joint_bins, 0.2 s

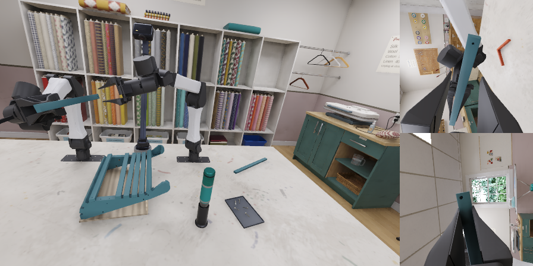R joints 0 3 116 -69 30 -53, 498 -170 406, 38 87 32, 12 30 -95, 18. L joints 45 3 74 33 55 69, 271 -101 400, 13 -95 -28, 12 30 -95, 44. Camera 990 135 556, -91 18 -37, 15 98 11

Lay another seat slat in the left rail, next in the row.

128 128 128 128 128 128 27 134 135 126 123 133 130 149
